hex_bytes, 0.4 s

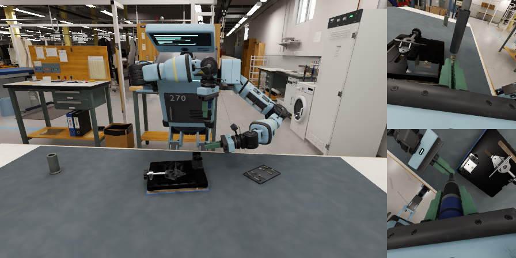R 65 252 916, 0 100 0, -56 0 -83, 31. L 69 410 919, -99 15 -2, -2 1 100, 4. Base. Camera 1271, 0 33 94, 100 -1 0

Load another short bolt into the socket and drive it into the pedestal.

7B8808873800800800FF7800800800800800800FFF800800800
